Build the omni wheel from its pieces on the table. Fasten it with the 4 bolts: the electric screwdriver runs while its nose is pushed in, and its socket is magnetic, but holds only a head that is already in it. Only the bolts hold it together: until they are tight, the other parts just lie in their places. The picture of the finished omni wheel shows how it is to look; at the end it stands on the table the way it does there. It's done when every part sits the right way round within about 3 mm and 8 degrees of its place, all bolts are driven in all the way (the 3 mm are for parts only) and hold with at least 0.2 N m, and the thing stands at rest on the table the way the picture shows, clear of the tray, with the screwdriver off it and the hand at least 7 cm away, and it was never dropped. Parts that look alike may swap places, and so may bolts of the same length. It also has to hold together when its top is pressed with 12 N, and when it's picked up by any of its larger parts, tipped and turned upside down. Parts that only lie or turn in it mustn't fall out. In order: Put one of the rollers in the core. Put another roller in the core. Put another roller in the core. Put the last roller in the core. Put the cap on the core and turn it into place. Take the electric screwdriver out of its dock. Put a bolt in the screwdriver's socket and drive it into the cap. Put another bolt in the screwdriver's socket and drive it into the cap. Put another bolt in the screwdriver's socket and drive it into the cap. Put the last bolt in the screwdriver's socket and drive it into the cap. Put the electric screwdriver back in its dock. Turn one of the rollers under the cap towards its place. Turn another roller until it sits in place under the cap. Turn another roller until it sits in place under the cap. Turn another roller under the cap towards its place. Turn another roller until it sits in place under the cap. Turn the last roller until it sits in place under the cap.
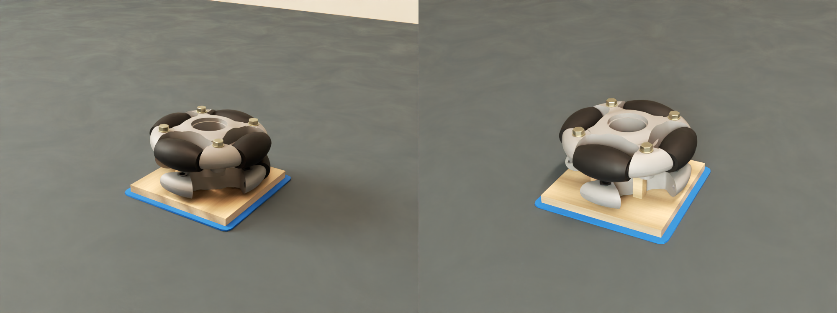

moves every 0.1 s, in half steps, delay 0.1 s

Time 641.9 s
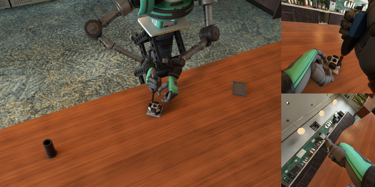C545 R532712478577496436436491423000t565595580i522543575m505542575r489539572l471550576e440684549 L529752491434571474462499592012t517472606i517433608m507456574r490460566l478461560e606714592

R500506500
hold
hold
R500506500
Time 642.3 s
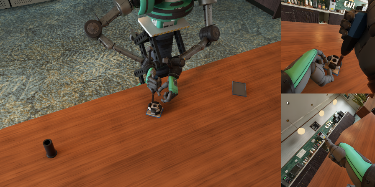C545 R532712478577496436436491423000t565595580i522543575m505542575r489539572l471550576e440684549 L529752491434571474462499592012t517472606i517433608m507456574r490460566l478461560e606714592

hold
R500508500
hold
hold
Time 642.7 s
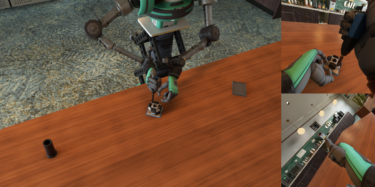C545 R532713478577496436436491423000t565595580i522543575m505542575r489539572l471550576e440684549 L529752491434571474462499592012t517472606i517433608m507456574r490460566l478461560e606714592

hold
hold
hold
hold
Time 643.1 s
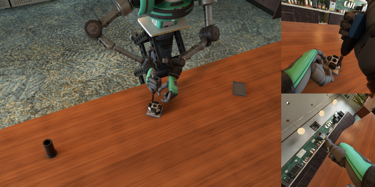C545 R532713478577496436436491423000t565595580i522543575m505542575r489539572l471550576e440684549 L529752491434571474462499592012t517472606i517433608m507456574r490460566l478461560e606714592

hold
R500508500
hold
hold
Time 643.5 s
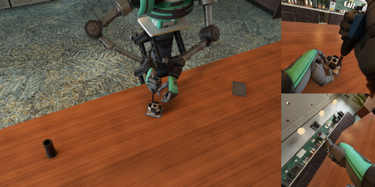C545 R532713478577496436436491423000t565595580i522543575m505542575r489539572l471550576e440685549 L528752491434571474462499592012t517472606i517433608m507456574r490460566l478461560e606714592

R498508500
hold
hold
hold
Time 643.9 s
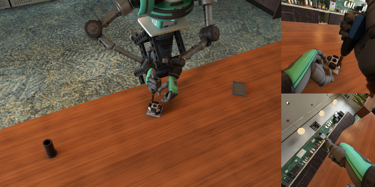C545 R532713478577496437437491423000t565595580i522542575m505541575r489538572l471550576e440684549 L528752491434571474462499592012t517472606i517433608m507456574r490460566l478461560e606714592

Rm500501496r500501497
Ri500500497m500501496
hold
hold
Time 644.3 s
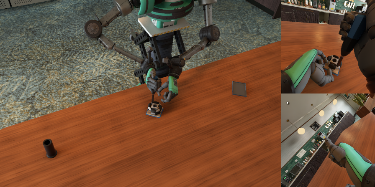C545 R532713478577496437436491423000t565595580i522542575m505541574r489538572l471550576e440684549 L529752491434571474462499592012t517472606i517433608m507456574r490460566l478461560e606714592

hold
R498504500
R496498501501500496500
R485496492507500489500
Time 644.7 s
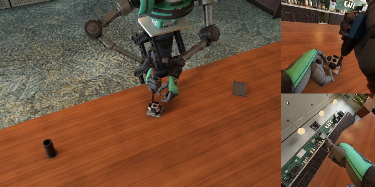C545 R531713478577495436436492423000t565595580i522542575m505541574r489538572l471550576e440684549 L529752491434571474462499592012t517472606i517433608m507456574r490460566l478461560e606714592

R471498480512502480500
R460500473519502473500
R457502467522500471500
R462504469521500473500
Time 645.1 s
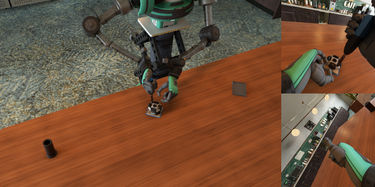C545 R524712473575490435436512424000t565595580i522542575m505541574r489538572l471550576e437677549 L529752491434571474462499592012t517472606i517433608m507456574r490460566l478461560e606714592

R466506474517500478500
R473502481512500482500
R480498484509500489500
R486490488505500493500
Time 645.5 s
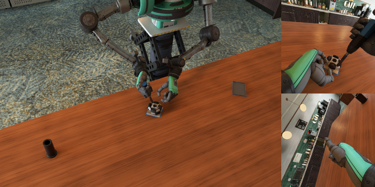C545 R518713468574487434439528426000t565595580i522542575m505541574r489538572l471550576e436672549 L528752491434571474462499592012t517472606i517433608m507456574r490460566l478461560e606714592

R489484489503500496500
R493484495504500497500
R496490499
hold
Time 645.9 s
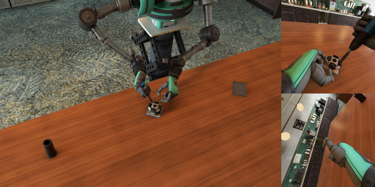C545 R516711467574486434440531427000t565595580i522542575m505541574r489538572l471550576e435669548 L528752491434571474462499592012t517472606i517433608m507456574r490460566l478461560e606714592

hold
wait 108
Ri500501499m500501500r500501500l500499499 L502498502
R502486500m500501499r500501499 L513494504e518496498
R504470499 L525488507t500502500i500499500
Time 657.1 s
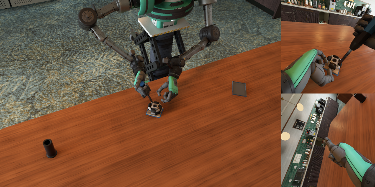C545 R516710467574486434440531427000t565595580i522542576m505541575r489538573l471550576e435668548 L529752491434571474462499592012t517472606i517433608m507456574r490460566l478461560e608713592

R518454500495498507500m500501499r500501499l500499498 L536478513
R536446497488498516500 L543470519t500502500i500498500
R552444493481496525500i500500496m500501494r500501495l500499499 L547466520t499503500i499497500
R561448490480494529500 L549466518
